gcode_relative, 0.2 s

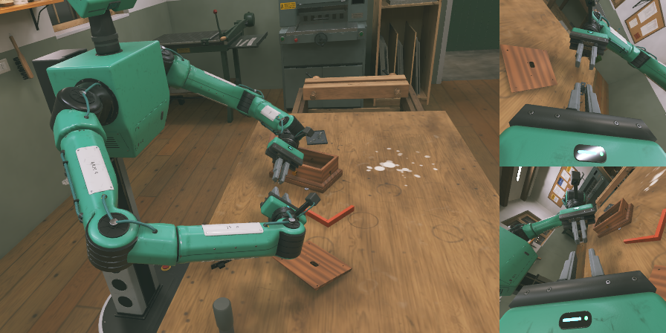R 578 -186 222, -23 97 -8, 75 12 -64, 24. L 562 -101 224, -9 -94 -34, -76 -16 64, 10. Base. Camera 737 -1060 801, -23 85 -48, 97 21 -10

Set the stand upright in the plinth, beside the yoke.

T1 G91 G1 X0.5 Y-1.2 Z-0.1
T2 G91 G1 X0.0 Y0.0 Z0.0 A0.0 B0.0 C0.0 S0.0
